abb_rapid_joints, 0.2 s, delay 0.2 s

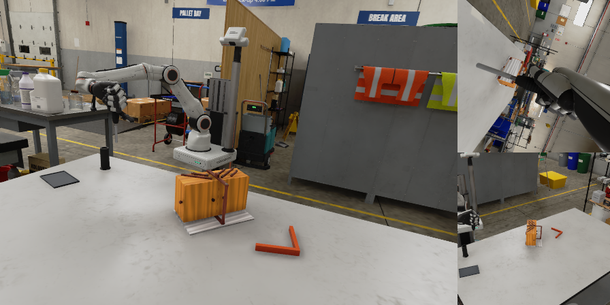R joints 18 33 71 -62 -125 42, 721 76 300, 62 71 -33, -73 68 7, 0, tips 92 136 113, 31 50 89, 8 54 78, -17 56 79, -41 61 67. Torso joints 356. Base. Camera 1332 1049 503, -81 -51 -30, -56 82 10
MoveAbsJ [17.7,33.1,71.0,-62.1,-125.1,42.0], vmax, fine, tool0;
g_MoveTo 0.0;
Set_thumb [91.7,135.7,112.7];
Set_index [31.2,50.1,88.8];
Set_middle [7.8,53.6,78.0];
Set_ring [-16.8,55.6,79.0];
Set_little [-41.2,61.1,67.4];
Set_torso [356.5];
Set_base [0.0,0.0,0.0];

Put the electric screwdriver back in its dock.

MoveAbsJ [24.4,37.2,67.2,-58.1,-131.6,44.3], vmax, fine, tool0;
Set_thumb [91.6,136.1,113.7];
Set_index [31.7,51.0,87.0];
Set_middle [7.5,55.9,77.6];
Set_ring [-16.9,58.0,76.5];
Set_little [-41.4,61.2,67.7];
Set_base [-0.1,0.1,0.0];
